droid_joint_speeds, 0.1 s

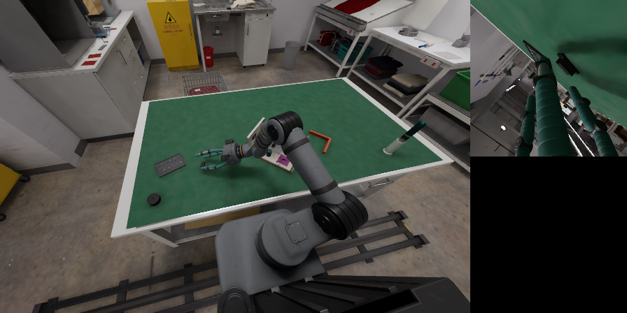R joints 83 -99 63 100 94 71 -92, 513 213 55, 24 90 -37, -10 -35 -93, 71. Torso joints 655. Base. Camera 12 152 720, 58 -13 -80, -22 -98 0

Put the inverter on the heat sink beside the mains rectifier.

[-0.68, 0.28, -0.78, 0.31, 0.00, -1.42, 1.25, 0.45, -0.001, 0.000, 0.000, 0.00]
